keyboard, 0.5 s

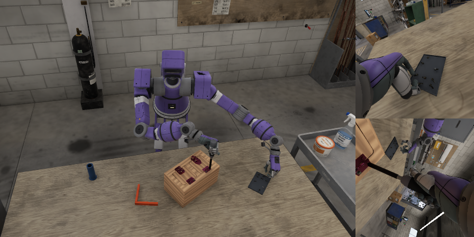R 240 1082 966, 29 32 -90, 94 7 33, 0, tips 65 96 78, 21 30 73, 6 27 61, -11 25 58. L 606 1351 1080, -26 96 -5, -18 0 98, 7, tips 17 -31 106, 18 -62 107, 7 -43 74, -10 -40 66. Base. Camera 1386, 2 64 77, 100 -3 0

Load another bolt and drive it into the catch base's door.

R> d1 s2 L> x1
